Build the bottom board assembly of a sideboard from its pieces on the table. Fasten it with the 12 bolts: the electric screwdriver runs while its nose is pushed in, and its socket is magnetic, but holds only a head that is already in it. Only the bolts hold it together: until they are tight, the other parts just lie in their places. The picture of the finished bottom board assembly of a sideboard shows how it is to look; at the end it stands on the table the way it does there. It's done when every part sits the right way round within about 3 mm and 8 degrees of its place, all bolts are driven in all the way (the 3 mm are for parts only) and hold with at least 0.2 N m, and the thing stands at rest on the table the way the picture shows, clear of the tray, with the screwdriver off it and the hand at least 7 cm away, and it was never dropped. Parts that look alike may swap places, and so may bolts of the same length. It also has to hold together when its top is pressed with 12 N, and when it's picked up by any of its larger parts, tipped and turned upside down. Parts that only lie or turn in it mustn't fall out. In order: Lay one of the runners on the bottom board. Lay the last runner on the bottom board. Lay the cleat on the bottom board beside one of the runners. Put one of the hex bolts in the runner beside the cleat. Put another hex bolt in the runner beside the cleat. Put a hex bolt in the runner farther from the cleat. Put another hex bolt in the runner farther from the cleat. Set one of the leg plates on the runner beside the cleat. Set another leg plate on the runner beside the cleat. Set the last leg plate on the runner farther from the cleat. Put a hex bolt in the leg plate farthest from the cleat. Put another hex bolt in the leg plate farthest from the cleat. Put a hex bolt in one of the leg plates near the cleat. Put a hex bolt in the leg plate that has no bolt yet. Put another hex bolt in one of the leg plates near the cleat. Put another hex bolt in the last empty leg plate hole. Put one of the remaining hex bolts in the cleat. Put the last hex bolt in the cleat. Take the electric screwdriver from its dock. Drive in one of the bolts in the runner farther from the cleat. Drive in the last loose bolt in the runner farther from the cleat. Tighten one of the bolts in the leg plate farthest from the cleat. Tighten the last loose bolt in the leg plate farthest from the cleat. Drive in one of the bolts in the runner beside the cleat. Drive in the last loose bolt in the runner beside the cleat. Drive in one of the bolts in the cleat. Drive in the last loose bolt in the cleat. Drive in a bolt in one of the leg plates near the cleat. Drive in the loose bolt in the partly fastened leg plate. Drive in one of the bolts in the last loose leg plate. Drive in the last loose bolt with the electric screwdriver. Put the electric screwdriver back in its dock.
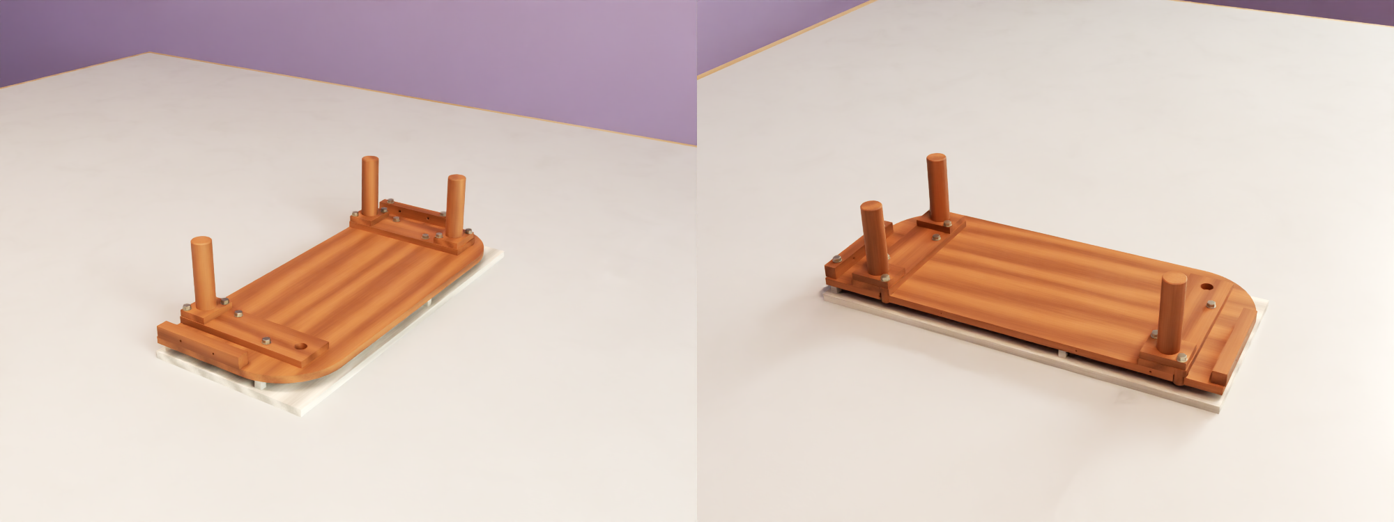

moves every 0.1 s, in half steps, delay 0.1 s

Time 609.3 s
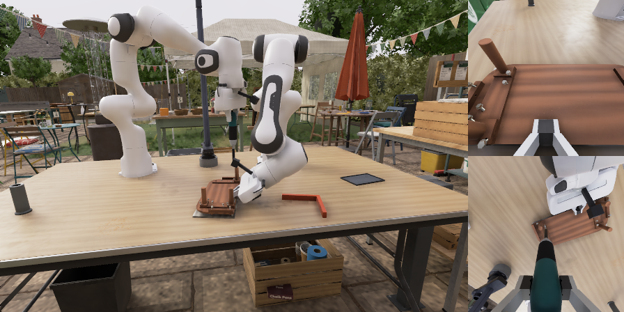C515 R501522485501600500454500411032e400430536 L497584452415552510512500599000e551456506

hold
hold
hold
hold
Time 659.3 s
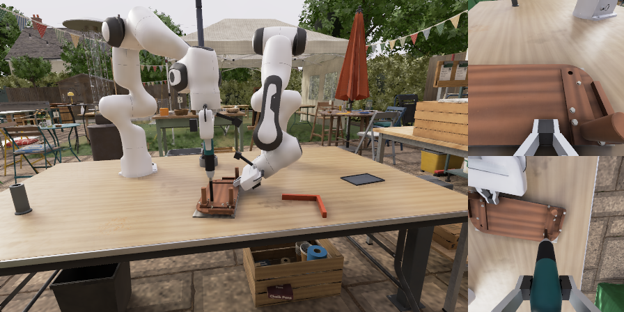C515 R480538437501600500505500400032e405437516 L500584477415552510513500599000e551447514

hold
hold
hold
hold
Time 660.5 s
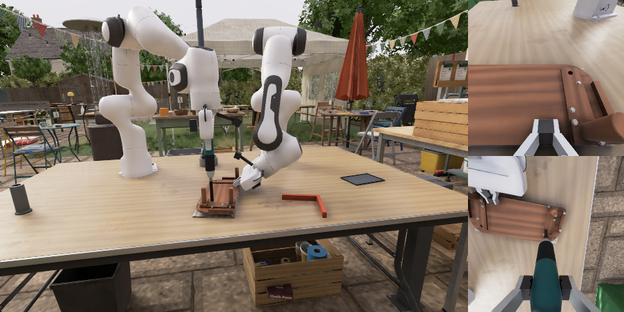C515 R481538437501600500505500400032e405437516 L500584477415552510513500599000e551447514

hold
hold
R500500500501500502500
R500498500
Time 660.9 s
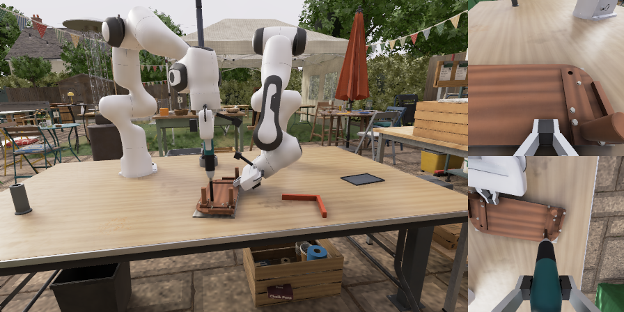C515 R481538437501600500505500400032e405437516 L500584477415552510513500599000e551447514

hold
hold
R498498501
hold
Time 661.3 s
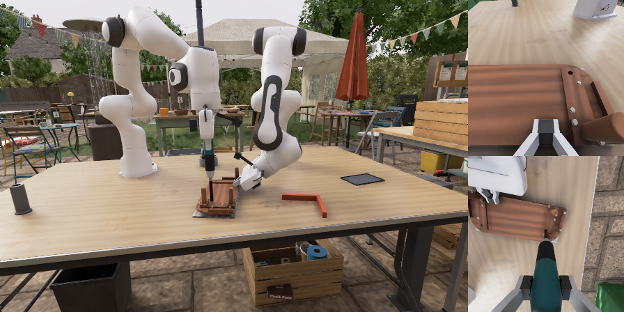C515 R481538437501600500505500400032e405437515 L500584477415552510513500599000e551447514

hold
hold
R502500499
hold
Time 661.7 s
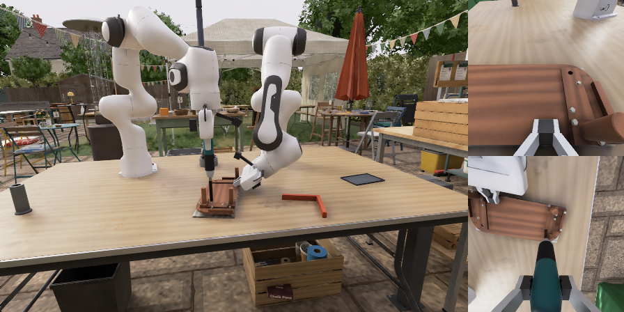C515 R480538437501600500505500400032e405437516 L500584477415552510513500599000e551447514

R500500500
hold
hold
hold
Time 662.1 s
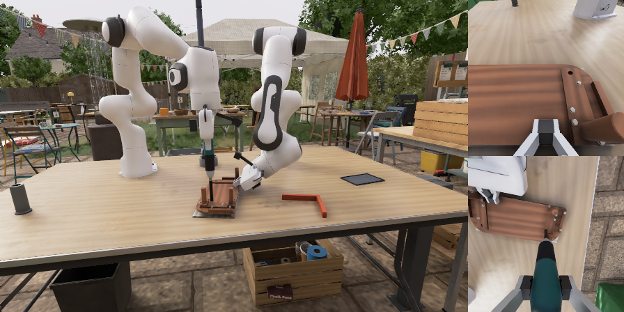C515 R480538437501600500505500400032e405437516 L500584477415552510513500599000e551447514

hold
hold
hold
hold
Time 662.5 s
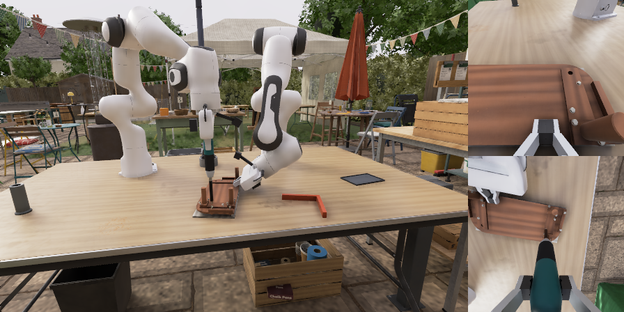C515 R480538437501600500505500400032e405437516 L500584477415552510513500599000e551447514

hold
hold
hold
hold
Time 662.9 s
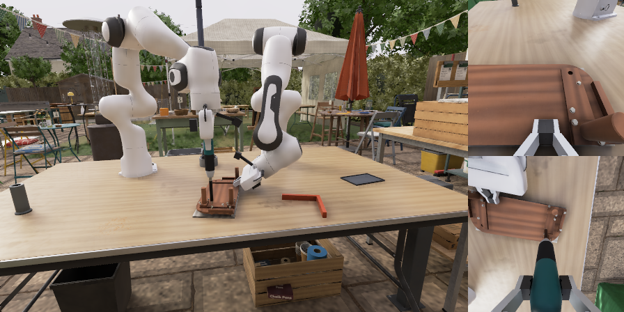C515 R480538437501600500505500400032e405437516 L500584477415552510513500599000e551447514

hold
R498500501
hold
R500500500
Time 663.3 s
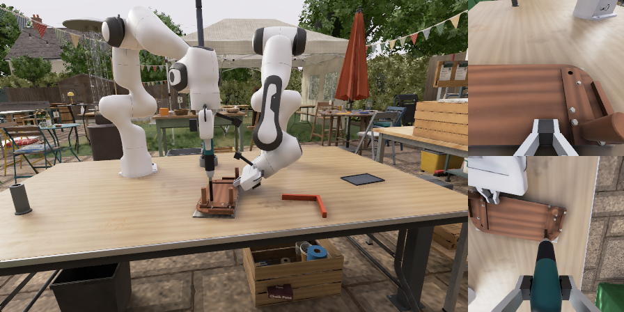C515 R480538437501600500505500400032e405437516 L500584477415552510513500599000e551447514

R501498497
R501494497
R499486498
R500474500
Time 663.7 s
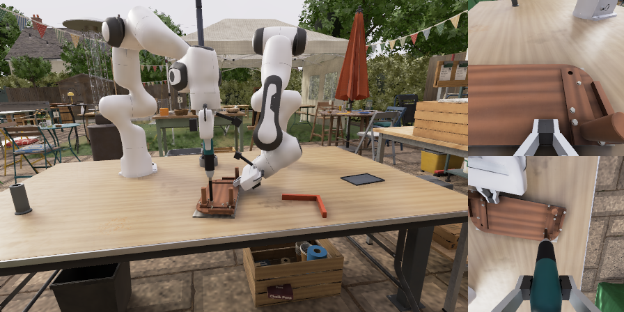C515 R480537437501600500505500400032e405437515 L500584477415552510513500599000e551447514

R500456500
R502438499
R502434499
R500444500
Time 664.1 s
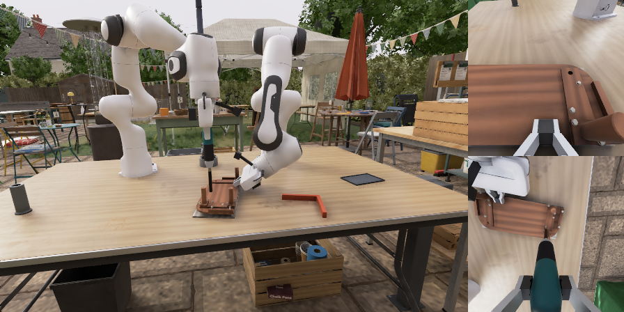C515 R480528437501600500505500400032e403435518 L500584477415552510513500599000e551447514

R501468502
R502488499
R503502501
hold
